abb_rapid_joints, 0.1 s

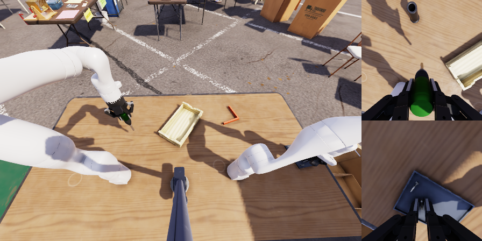R joints -79 40 5 108 -6 32 38, 115 -765 791, 0 0 -100, 77 63 0, 12. L joints 3 -5 -9 119 -1 66 -32, 301 274 1027, 0 0 -100, 34 -94 -1, 32. Camera -90 -2 1573, 54 -2 -84, -3 -100 0
T_ROB_R: MoveAbsJ [-79.3,40.3,5.3,107.9,-6.3,32.1,38.0], vmax, fine, tool0;
T_ROB_R: g_MoveTo 11.6;
T_ROB_L: MoveAbsJ [3.3,-5.0,-8.9,119.2,-0.6,65.9,-31.6], vmax, fine, tool0;
T_ROB_L: g_MoveTo 32.5;

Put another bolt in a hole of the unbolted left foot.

T_ROB_R: MoveAbsJ [-79.3,40.6,5.3,107.9,-6.5,31.7,37.8], vmax, fine, tool0;
T_ROB_L: MoveAbsJ [3.3,-5.1,-8.9,119.1,-0.6,66.0,-31.7], vmax, fine, tool0;
T_ROB_L: g_MoveTo 0.0;
